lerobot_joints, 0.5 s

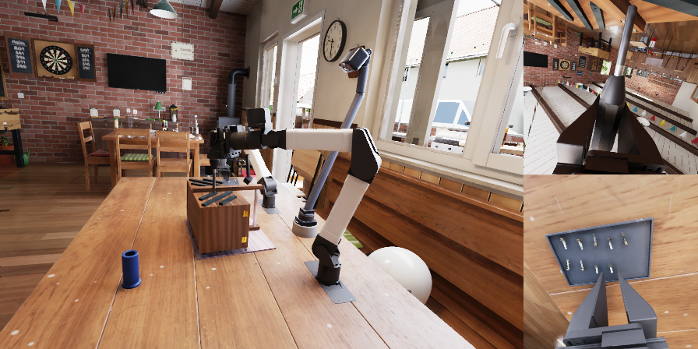R joints -66 43 67 69 90 -65, 204 -716 26, 1 -2 -100, 1 100 -2, 22. L joints 44 -16 112 4 92 2, 374 8 309, 74 -65 -17, 66 75 -2, 34. Camera 474 923 483, -28 -93 -24, -96 27 7
{"right_j1.pos": -65.7, "right_j2.pos": 42.9, "right_j3.pos": 67.1, "right_j4.pos": 68.6, "right_j5.pos": 89.9, "right_j6.pos": -65.4, "right_grip.pos": 30, "left_j1.pos": 43.6, "left_j2.pos": -16.3, "left_j3.pos": 111.9, "left_j4.pos": 4.1, "left_j5.pos": 92.4, "left_j6.pos": 1.7, "left_grip.pos": 46}

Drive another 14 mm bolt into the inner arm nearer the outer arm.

{"right_j1.pos": -65.7, "right_j2.pos": 42.9, "right_j3.pos": 67.1, "right_j4.pos": 68.6, "right_j5.pos": 89.9, "right_j6.pos": -65.4, "right_grip.pos": 30, "left_j1.pos": 43.6, "left_j2.pos": -17.7, "left_j3.pos": 110.3, "left_j4.pos": 0.5, "left_j5.pos": 92.4, "left_j6.pos": 1.7, "left_grip.pos": 31}
